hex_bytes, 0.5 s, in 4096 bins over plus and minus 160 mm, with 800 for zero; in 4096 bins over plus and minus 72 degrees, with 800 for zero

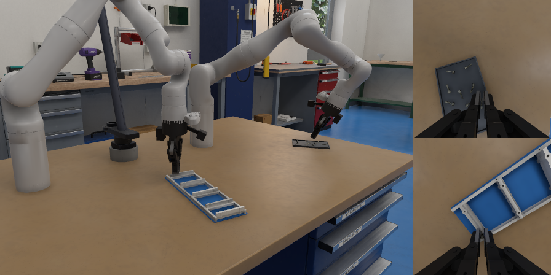R -92 359 994, 1 100 1, -10 1 -99, 6. L 469 362 1423, -38 90 22, 51 0 86, 6. Camera 408, 0 26 96, 100 -1 0

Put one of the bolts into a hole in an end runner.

80A7FD8007FD7FE80DC13800801800800800800E82
